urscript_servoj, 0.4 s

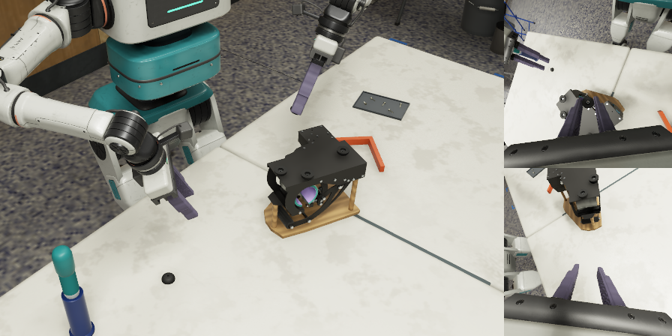R joints 82 60 -84 93 -71 75 -31, 482 -241 139, -1 45 -89, 87 -44 -23, 44. L joints 79 40 -64 101 99 -86 99, 465 77 236, 0 -47 -88, -63 69 -37, 28. Torso joints 337. Base. Camera 1258 -737 971, -59 51 -63, 64 77 2
servoj([1.4258, 1.0531, -1.4729, 1.6182, -1.2361, 1.3086, -0.5472]) # right
rq_move(168) # right
servoj([1.3767, 0.6924, -1.1094, 1.7547, 1.7264, -1.5038, 1.7268]) # left
rq_move(199) # left
set_torso([0.337])
set_base([0.000, 0.000, 0.0000])

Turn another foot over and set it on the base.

servoj([1.4592, 0.9570, -1.5636, 1.5147, -1.4784, 1.3912, -0.5108]) # right
servoj([1.5051, 0.5461, -1.2512, 1.6229, 1.6235, -1.6728, 1.8028]) # left
rq_move(206) # left
set_torso([0.340])
set_base([0.000, 0.000, -0.0005])
